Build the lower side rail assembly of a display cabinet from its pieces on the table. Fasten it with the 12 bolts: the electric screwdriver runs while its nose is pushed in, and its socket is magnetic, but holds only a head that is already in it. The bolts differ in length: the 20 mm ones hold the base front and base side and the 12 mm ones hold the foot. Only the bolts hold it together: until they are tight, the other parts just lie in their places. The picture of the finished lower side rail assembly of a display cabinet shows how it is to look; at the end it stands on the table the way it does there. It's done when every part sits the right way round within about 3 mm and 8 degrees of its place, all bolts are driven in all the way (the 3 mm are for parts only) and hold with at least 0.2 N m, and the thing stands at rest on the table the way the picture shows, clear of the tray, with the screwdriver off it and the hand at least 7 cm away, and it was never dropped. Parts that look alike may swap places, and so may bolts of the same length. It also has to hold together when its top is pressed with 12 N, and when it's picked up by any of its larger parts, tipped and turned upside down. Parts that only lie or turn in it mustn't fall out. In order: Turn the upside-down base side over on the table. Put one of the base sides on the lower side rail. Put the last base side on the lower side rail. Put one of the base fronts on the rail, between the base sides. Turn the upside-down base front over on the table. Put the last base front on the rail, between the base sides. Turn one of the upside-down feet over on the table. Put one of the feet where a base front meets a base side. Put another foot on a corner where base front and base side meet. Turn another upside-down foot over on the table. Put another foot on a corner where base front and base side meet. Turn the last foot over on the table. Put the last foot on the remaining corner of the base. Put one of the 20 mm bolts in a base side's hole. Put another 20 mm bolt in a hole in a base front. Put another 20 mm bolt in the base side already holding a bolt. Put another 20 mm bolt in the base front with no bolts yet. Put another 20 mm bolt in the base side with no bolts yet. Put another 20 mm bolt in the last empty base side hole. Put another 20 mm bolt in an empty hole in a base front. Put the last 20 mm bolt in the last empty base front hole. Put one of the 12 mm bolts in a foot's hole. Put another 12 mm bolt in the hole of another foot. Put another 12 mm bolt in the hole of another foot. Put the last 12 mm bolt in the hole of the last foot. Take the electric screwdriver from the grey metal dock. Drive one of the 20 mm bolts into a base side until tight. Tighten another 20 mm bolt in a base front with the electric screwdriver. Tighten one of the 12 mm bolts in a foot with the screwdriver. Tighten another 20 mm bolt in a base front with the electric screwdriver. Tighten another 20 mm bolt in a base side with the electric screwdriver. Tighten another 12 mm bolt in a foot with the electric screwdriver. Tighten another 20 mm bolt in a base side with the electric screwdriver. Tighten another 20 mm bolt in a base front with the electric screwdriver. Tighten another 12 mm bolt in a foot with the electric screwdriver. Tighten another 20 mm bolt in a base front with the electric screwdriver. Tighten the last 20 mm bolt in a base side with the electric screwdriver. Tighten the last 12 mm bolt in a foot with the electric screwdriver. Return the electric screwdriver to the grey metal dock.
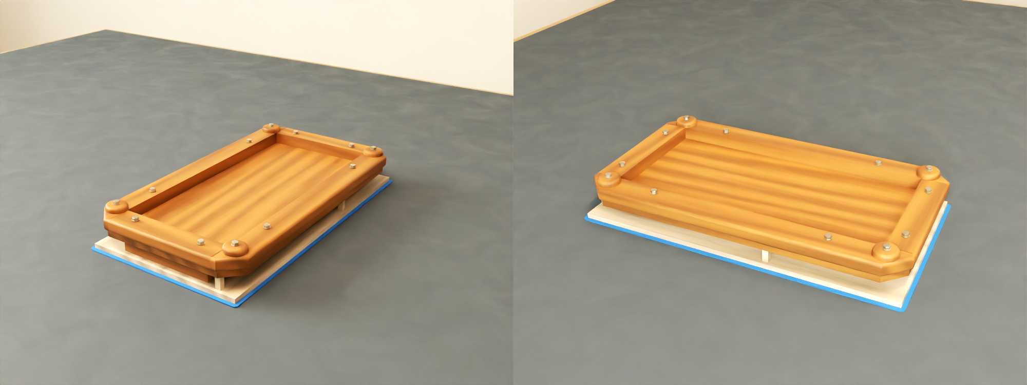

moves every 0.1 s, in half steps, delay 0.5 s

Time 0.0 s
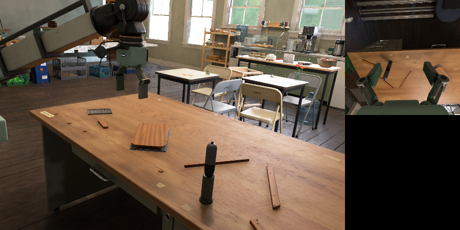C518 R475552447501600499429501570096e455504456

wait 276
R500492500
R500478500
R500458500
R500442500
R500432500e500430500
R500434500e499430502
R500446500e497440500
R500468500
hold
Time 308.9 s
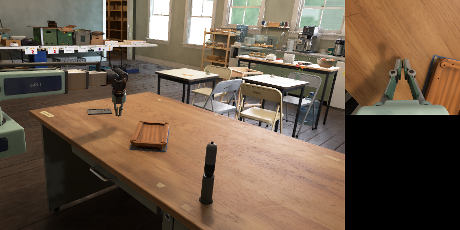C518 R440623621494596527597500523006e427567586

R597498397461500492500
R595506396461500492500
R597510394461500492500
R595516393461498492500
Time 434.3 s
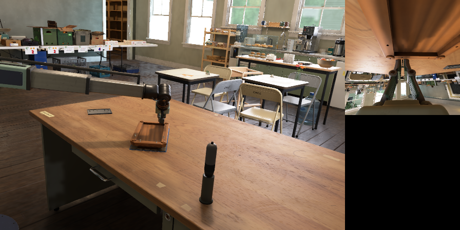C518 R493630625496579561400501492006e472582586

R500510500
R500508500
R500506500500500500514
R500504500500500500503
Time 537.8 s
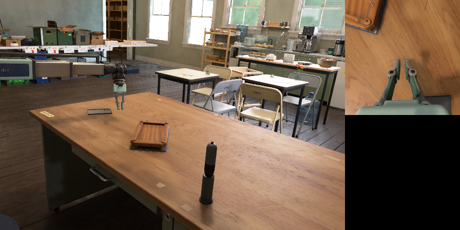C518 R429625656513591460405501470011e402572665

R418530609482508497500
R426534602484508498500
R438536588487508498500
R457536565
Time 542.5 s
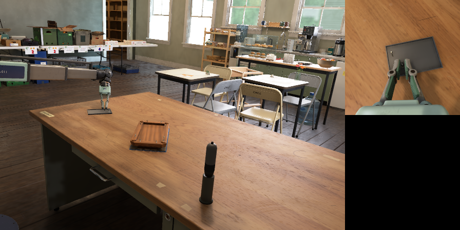C518 R398638698512579439402499480011e379590712

R497504498500488500500
R494502498500480500500
R494500498500468500500
R492500497500460500500
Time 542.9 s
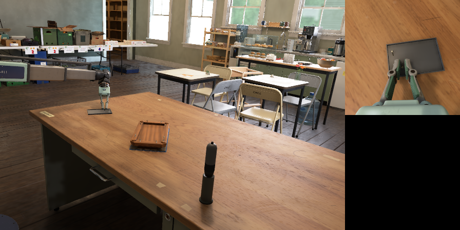C518 R398640698515579440403499474011e378591711

R495500497500456500500
R496500495500458500500
R497500498500466500500
R497498498500476500500
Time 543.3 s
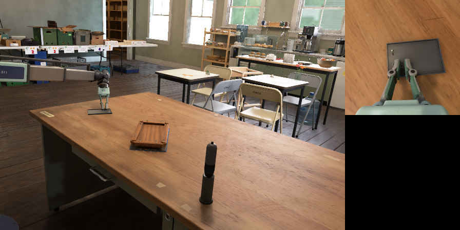C518 R398640697520579441406499467011e374592710

R498496499
R500492500498494499500
R499490502492498494500
R498490503484498488500
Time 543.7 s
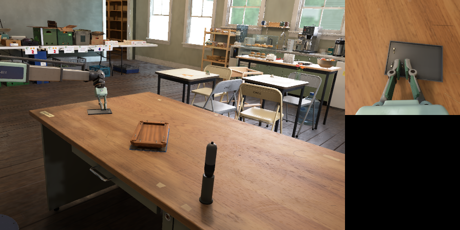C518 R397640696534579448417499444011e367592705

R499494504474500482500
R499496504468500475500
R498498506464500472500
R497500508464500472500
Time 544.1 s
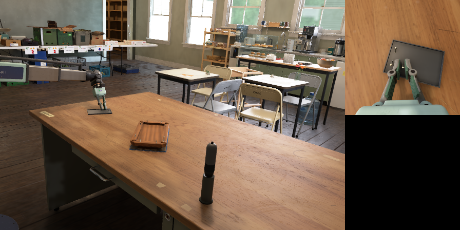C518 R397640696537578450420499440011e365591705

R497500508467500477500
R498500506474500482500
R498500503484500488500
hold
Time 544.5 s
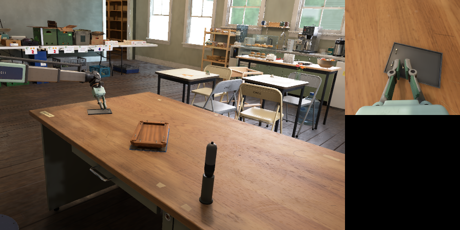C518 R397638697544567440420499440011e360597711

hold
hold
hold
hold
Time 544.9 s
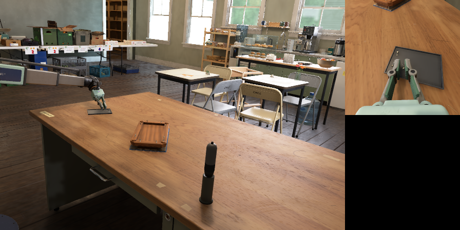C518 R396638698552549430420499440011e357605717

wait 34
R500500500500502500500
R500502500500506500500
R498504499500512500500
R498506499500518500500
R498510499500518500500
R500512500500514500500
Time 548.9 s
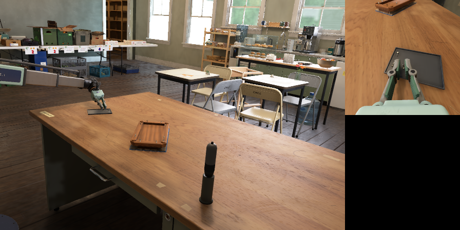C518 R396638698552547429420499440011e357606717

R500510500
R500508500500504500500
hold
R498502499500502500489
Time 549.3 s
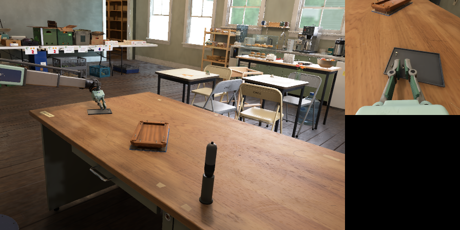C518 R396639698547547425416499446011e360607719

hold
hold
R500502500
hold
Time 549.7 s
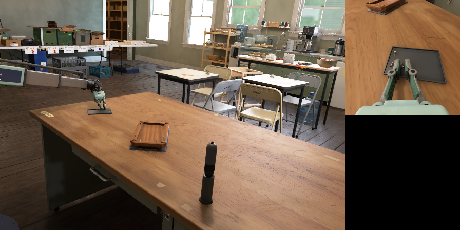C518 R396641698544547424414499449011e361608720

hold
hold
hold
hold
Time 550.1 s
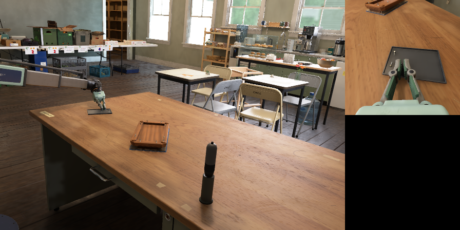C518 R396641698544547423413499450006e361608720

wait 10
R500500500
R502496501
R500490500
R501480498
R505474486502500501500
R516472467507500505500
R529470442513500506500
R542468417517500510500
R552468399522500513500
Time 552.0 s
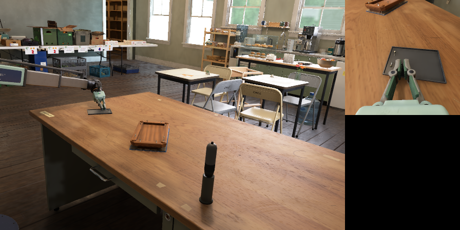C518 R396640698544547423413499450006e361607720

R555470387524500515500
R557474381527500514500
R558480380527498514500
R560486381527498514500
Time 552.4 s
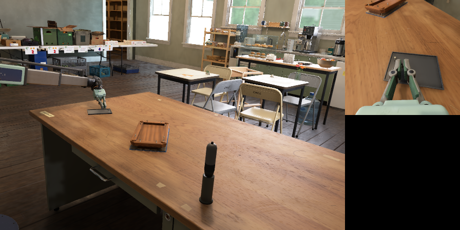C518 R399635692542551425413499450006e365600712

R562490377527500514500
R563492376527500514500
R562492375527500514500
R562490375527500514500
